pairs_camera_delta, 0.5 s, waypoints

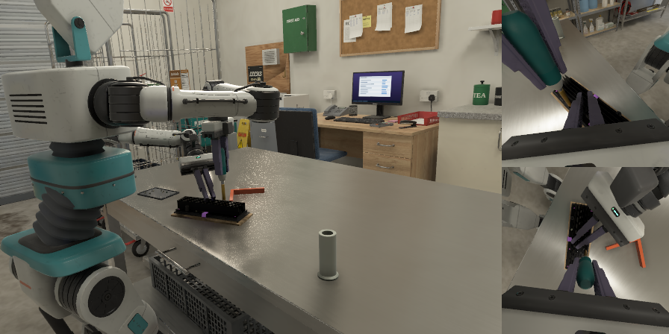R -95 9 1274, 6 97 25, 44 -25 86, 30. L -138 99 1286, 34 78 -53, -92 15 -36, 12. Base. Camera 472, -6 -97 -25

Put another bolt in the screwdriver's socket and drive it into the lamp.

R: position x=-1 y=+8 z=+1 rotation rx=+0.1 ry=+0.1 rz=+0.2 grip=-30 | L: position x=-1 y=+3 z=+1 rotation rx=+0.3 ry=-0.1 rz=+0.3 | base forward=+0 left=+0 turn_left=+0.0
